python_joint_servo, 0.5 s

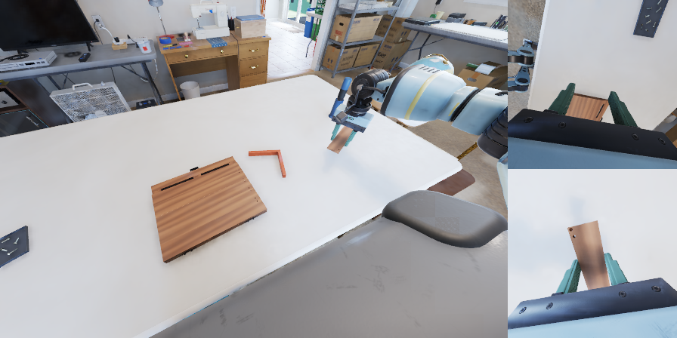R joints 119 68 -98 77 -88 81 -109, 528 -535 838, 1 1 -100, 89 46 1, 44. L joints 116 69 -62 131 94 -104 -17, 410 309 1006, 21 0 -98, 96 21 20, 62. Torso joints 367. Base. Head -23 50. Camera 199 -31 1263, 59 -26 -77, -40 -92 0
right.servo_j([2.074, 1.193, -1.703, 1.338, -1.533, 1.416, -1.907])
right.gripper.move(0.044)
left.servo_j([2.029, 1.211, -1.087, 2.284, 1.649, -1.808, -0.299])
left.gripper.move(0.062)
torso.move(0.367)
base.move(0.000, 0.000, 0.000)
head.move(-0.409, 0.874)

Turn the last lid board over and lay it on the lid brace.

right.servo_j([2.204, 1.215, -1.660, 1.522, -1.311, 1.515, -1.757])
right.gripper.move(0.034)
left.servo_j([2.036, 1.206, -1.083, 2.281, 1.653, -1.814, -0.295])
torso.move(0.364)
head.move(-0.408, 0.874)
